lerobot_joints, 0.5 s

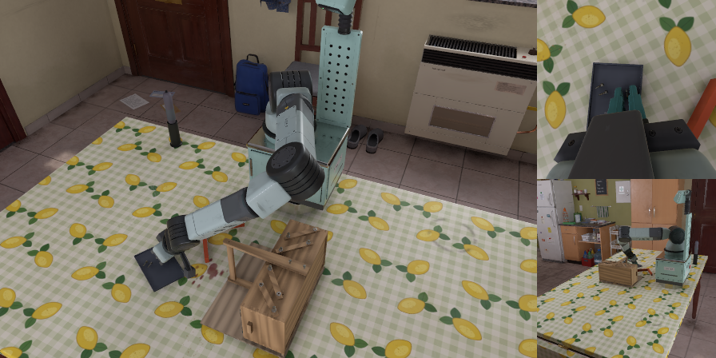R joints -29 85 -56 102 55 32 64, 414 -243 781, -17 -54 -82, -95 30 0, 13. Camera 1009 379 1735, -69 -33 -64, -42 91 -2
{"j1.pos": -29.2, "j2.pos": 85.4, "j3.pos": -55.8, "j4.pos": 102.1, "j5.pos": 54.6, "j6.pos": 31.8, "j7.pos": 63.6, "grip.pos": 14}

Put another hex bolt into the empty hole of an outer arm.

{"j1.pos": -29.2, "j2.pos": 85.4, "j3.pos": -55.8, "j4.pos": 102.1, "j5.pos": 54.6, "j6.pos": 31.8, "j7.pos": 63.6, "grip.pos": 0}
